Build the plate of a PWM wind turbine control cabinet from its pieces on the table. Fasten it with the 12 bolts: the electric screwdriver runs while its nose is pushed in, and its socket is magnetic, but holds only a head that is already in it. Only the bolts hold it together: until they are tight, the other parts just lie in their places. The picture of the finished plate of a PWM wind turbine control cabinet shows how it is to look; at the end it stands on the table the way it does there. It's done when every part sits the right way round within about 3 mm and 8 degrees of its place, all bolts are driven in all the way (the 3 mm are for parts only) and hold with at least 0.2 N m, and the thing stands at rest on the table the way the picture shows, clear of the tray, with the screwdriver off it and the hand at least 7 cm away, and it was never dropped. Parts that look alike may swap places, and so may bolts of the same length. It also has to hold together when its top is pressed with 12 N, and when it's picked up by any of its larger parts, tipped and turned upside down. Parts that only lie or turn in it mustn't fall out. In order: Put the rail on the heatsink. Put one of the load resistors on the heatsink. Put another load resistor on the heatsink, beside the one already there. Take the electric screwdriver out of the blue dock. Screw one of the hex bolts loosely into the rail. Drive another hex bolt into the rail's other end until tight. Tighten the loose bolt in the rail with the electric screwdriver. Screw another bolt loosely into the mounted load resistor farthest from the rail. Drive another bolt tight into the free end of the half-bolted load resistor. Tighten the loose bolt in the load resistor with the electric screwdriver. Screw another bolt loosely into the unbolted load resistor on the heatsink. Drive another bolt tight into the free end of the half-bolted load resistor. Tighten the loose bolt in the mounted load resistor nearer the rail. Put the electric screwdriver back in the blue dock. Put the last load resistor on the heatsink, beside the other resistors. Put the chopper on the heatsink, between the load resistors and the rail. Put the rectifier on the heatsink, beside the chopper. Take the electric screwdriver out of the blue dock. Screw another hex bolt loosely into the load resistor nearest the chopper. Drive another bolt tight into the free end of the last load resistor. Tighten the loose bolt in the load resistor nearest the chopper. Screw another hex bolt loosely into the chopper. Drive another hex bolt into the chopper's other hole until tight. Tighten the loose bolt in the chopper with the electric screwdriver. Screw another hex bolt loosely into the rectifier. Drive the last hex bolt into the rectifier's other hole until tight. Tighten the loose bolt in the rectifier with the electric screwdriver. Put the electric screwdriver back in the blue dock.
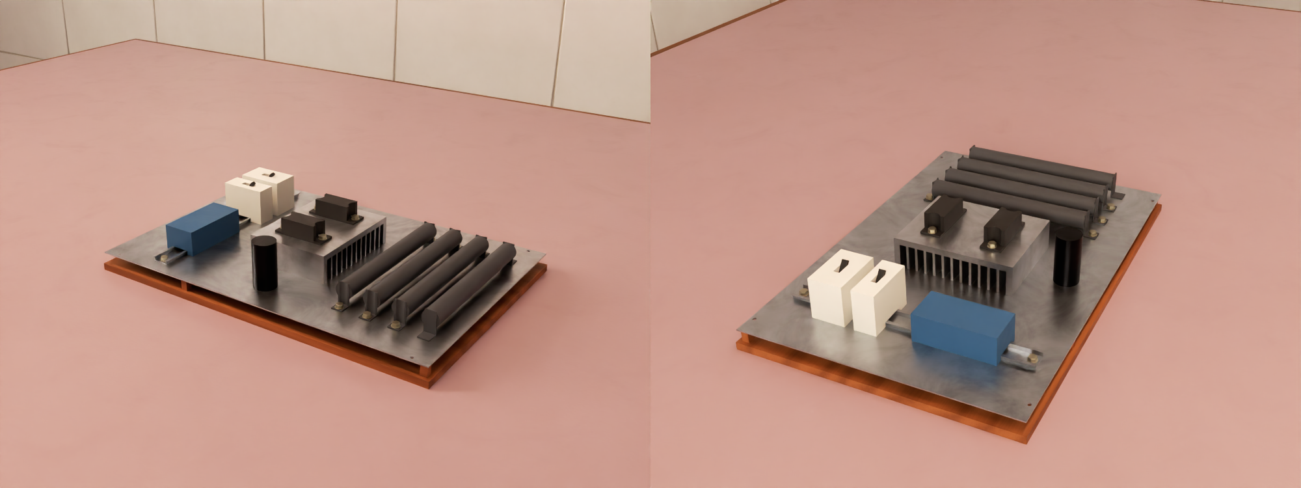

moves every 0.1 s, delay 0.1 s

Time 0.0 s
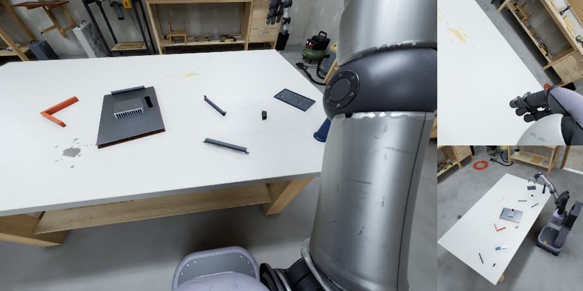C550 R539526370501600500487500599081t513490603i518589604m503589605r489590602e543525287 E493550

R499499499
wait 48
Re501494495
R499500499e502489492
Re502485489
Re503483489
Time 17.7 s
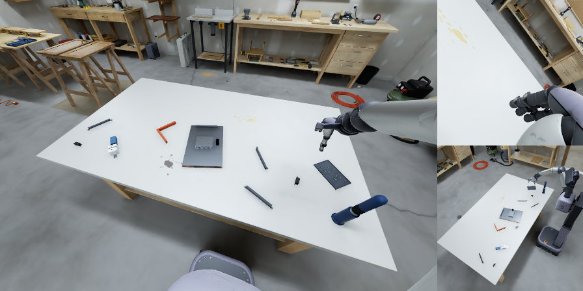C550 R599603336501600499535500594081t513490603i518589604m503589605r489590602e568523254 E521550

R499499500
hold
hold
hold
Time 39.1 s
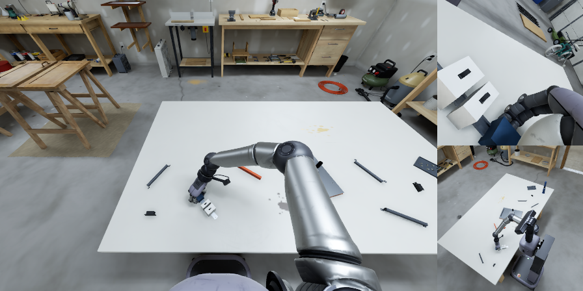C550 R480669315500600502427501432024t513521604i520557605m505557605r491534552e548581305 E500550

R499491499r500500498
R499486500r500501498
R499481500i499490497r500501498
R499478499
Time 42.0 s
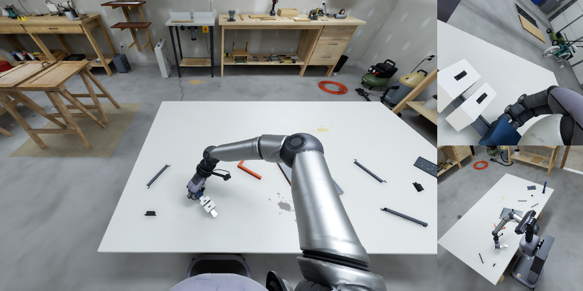C550 R480659315499600502427501432024t513521604i520557605m505557605r491536547e550574305 E500550

Re487484500
Re481478499
Re478476499
Re476477498
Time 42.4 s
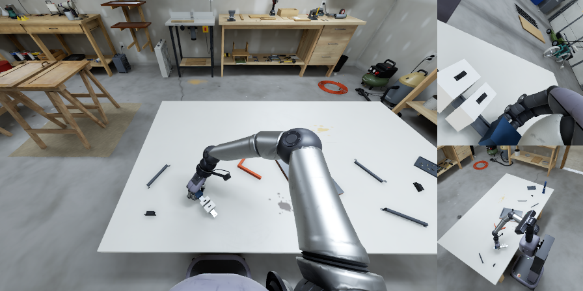C550 R480658315499600502427501432024t513521604i520557605m505557605r491536547e547570305 E500550

Re477479497
hold
hold
hold
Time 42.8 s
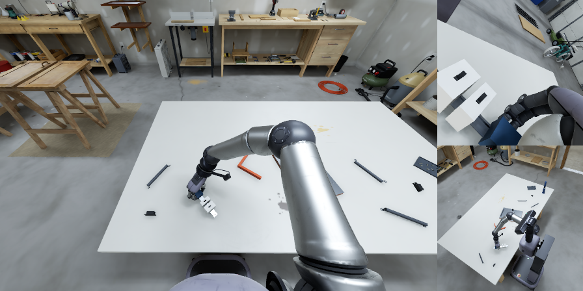C550 R480659315499600502427501432024t513521604i520557605m505557605r491536547e541564305 E500550

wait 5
R500498499500501500500
R501497499
R506495500500504500500
R513492501500507500500
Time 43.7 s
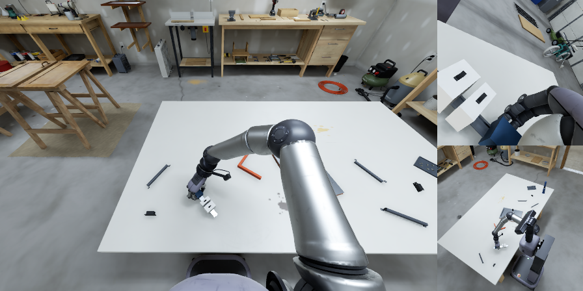C550 R481658315499600502426501432024t513521604i520557605m505557605r491536547e540563304 E500550

R526491502499512500500
R538492503499517499500
R550495503499521499500
R556497503499523499500
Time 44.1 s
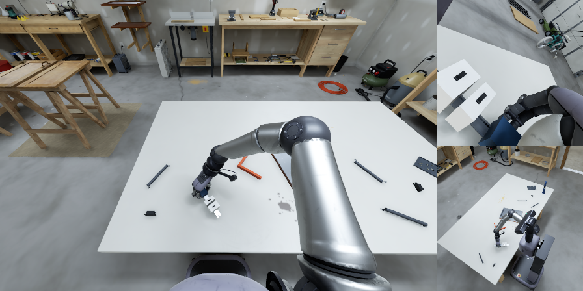C550 R487656316500600501419501441024t513521604i520557605m505557605r491536547e547560303 E500550

R560498503499524500500
R561499503499525500500
R560499504499525500500e549492478
R560500504499525499500
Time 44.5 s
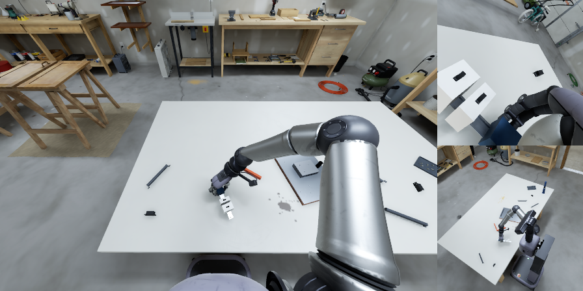C550 R506656317500600501407500464024t513521604i520557605m505557605r491536547e564556298 E500550

R559500504498525499500
R560500504499525499500
R560499505499525499500
R560498505499525499500
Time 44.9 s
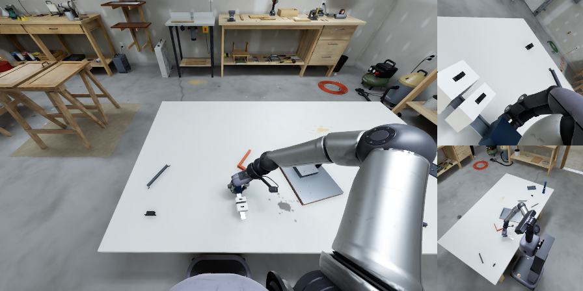C550 R525656318500600499400500491024t513521604i520557605m505557605r491536547e578555290 E500550

R560497505499525500500
R560497505499525500500
R560499505499525500500t501518495
R559500505499525500500
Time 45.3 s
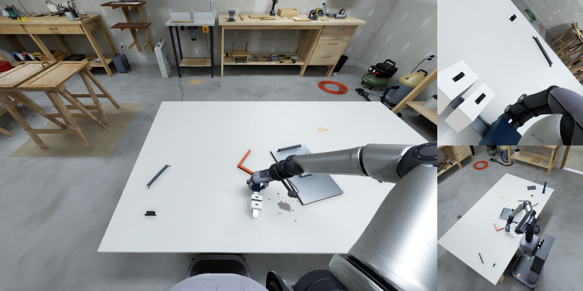C550 R545656320500600498402500519024t513521604i520557605m505557605r491536547e590555279 E500550

R559500504499525500500
R559500504499526500500m500490496
R560500505499525500500e515503475
R562500506499525500500t501519494
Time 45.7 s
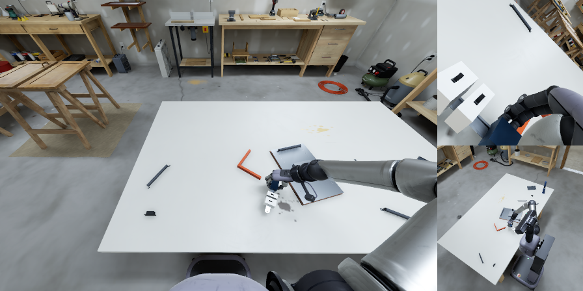C550 R564656322499600498411500545024t512521604i520557605m505557605r491536547e598556269 E500550

R562499506499525500500
R562499506499525500500
R561499505499526500500
R561499505499526500500
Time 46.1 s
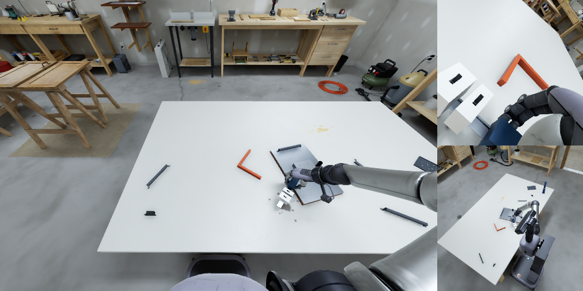C550 R584656324498600497427500568024t512521604i520557605m506557605r491536547e602557263 E500550

R561499505499525500500
R561498506499525500500
R559499505499524500500t502519495
R555501504500523500500
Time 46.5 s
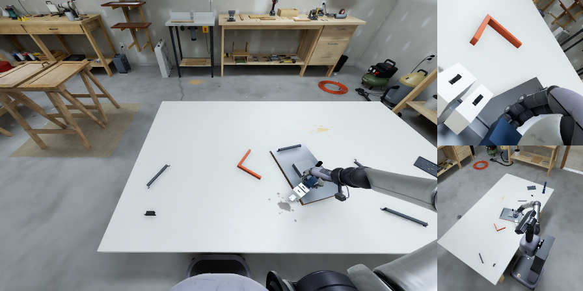C550 R603656325496600497449501586024t512521604i520557605m506557605r491536547e604560259 E500550

R543503503500519500500
R530505502500514500500
R517505501500509500500t502520494
R508504500
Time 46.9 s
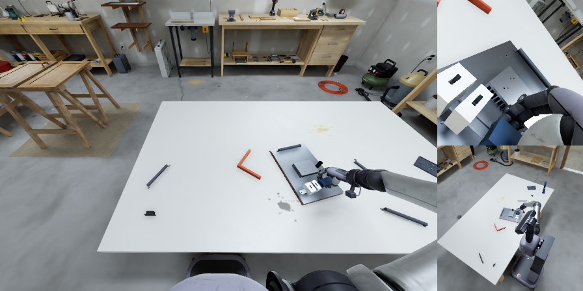C550 R618657326495600497469501595024t512520604i520557605m506557605r491536547e605563259 E500550

hold
hold
hold
hold
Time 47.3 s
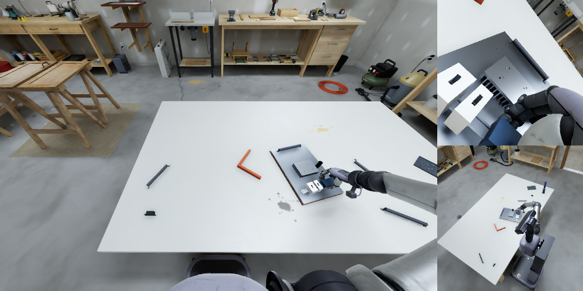C550 R621658327495600498473501596024t512521604i520557605m506557605r491536547e605565259 E500550

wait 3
Rt503520494
Rm499491497
hold
hold
Rt502520494
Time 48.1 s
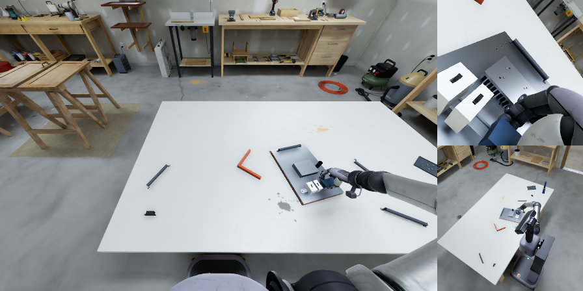C550 R621658327495600498473501596024t513521604i520557605m505557605r491536547e605565259 E500550

hold
hold
hold
hold
Rt501520494
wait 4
